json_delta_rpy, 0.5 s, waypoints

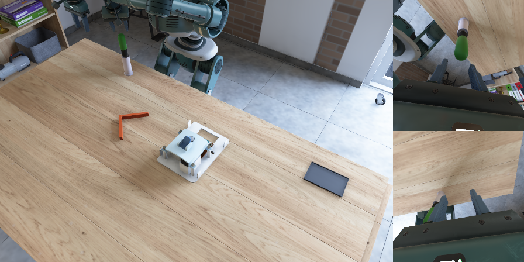R 329 -310 266, 0 1 -100, 0 -100 -1, 53. L 224 -175 255, -26 -22 -94, 65 -76 -1, 48. Base. Camera 1100 879 1027, -54 -38 -75, -58 82 0

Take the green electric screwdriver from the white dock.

{"right": {"position": {"x": 0.0, "y": -0.1, "z": 0.0}}, "left": {"position": {"x": 0.5, "y": -0.3, "z": -13.0}, "rotation": {"roll": -0.1, "pitch": 0.0, "yaw": -0.1}}, "base": {"forward": 0.0, "left": -0.1, "turn_left": 0.0}}
